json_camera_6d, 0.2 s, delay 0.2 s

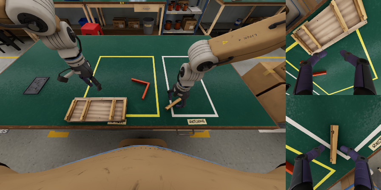R 182 43 555, 0 55 84, 57 69 -45, 42, tips 0 -31 145, 0 27 145. L -241 -42 471, 0 54 84, -87 -42 27, 35, tips 0 26 146, 0 -26 146. Base. Head 0 57. Camera 516, 0 -54 -84
{"right": {"position": [0.182, 0.043, 0.555], "rotation": [0.824, -0.475, 0.308, 0.566, 0.690, -0.451], "gripper": 0.042, "thumb": [0.000, -0.031, 0.145], "index": [0.000, 0.027, 0.145]}, "left": {"position": [-0.241, -0.042, 0.471], "rotation": [-0.500, 0.729, -0.467, -0.866, -0.422, 0.268], "gripper": 0.035, "thumb": [0.000, 0.026, 0.146], "index": [0.000, -0.026, 0.146]}, "base": [0.000, 0.000, 0.000], "head": [0.001, 0.996]}

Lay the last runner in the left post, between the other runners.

{"right": {"position": [0.181, 0.048, 0.564], "rotation": [0.821, -0.478, 0.312, 0.571, 0.687, -0.450], "gripper": 0.001, "thumb": [0.000, -0.016, 0.143], "index": [0.000, 0.012, 0.142]}, "left": {"position": [-0.241, -0.042, 0.471], "rotation": [-0.500, 0.730, -0.467, -0.866, -0.422, 0.268], "gripper": 0.036, "thumb": [0.000, 0.027, 0.146], "index": [0.000, -0.026, 0.146]}, "base": [0.000, 0.000, 0.000], "head": [0.000, 0.996]}
